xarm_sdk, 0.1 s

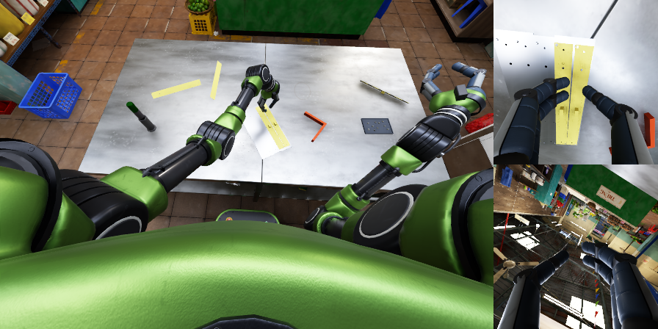R 529 -518 1212, 98 -18 -2, 14 81 -56, 19, tips 0 -19 146, 12 17 147, -12 17 147. L 703 -72 821, 0 0 -100, 46 -89 1, 19, tips 0 19 146, 12 -18 147, -12 -17 147. Base. Camera 90 1 1559, 36 2 -93, 6 -100 0
right.set_servo_cartesian([528.9, -517.9, 1212.0, -91.9, 55.7, -102.0])
right.set_gripper_position(130)
right.move_thumb(0.0, -19.0, 145.8)
right.move_index(11.5, 17.4, 146.9)
right.move_middle(-11.5, 17.5, 147.0)
left.set_servo_cartesian([703.3, -71.8, 821.4, 179.7, 0.1, 27.4])
left.set_gripper_position(128)
left.move_thumb(0.0, 18.7, 145.8)
left.move_index(11.5, -17.5, 146.7)
left.move_middle(-11.5, -17.3, 146.6)
base.move(0.0, 0.0, 0.0)

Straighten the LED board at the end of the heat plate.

right.set_servo_cartesian([528.8, -517.8, 1212.1, -91.9, 55.6, -101.9])
right.set_gripper_position(129)
right.move_thumb(0.0, -19.0, 145.7)
right.move_index(11.5, 17.1, 146.9)
right.move_middle(-11.5, 17.6, 146.9)
left.set_servo_cartesian([706.1, -79.0, 821.4, 179.8, 0.1, 27.4])
left.set_gripper_position(130)
left.move_thumb(0.0, 19.3, 145.7)
left.move_index(11.5, -17.6, 146.6)
left.move_middle(-11.5, -17.4, 146.6)
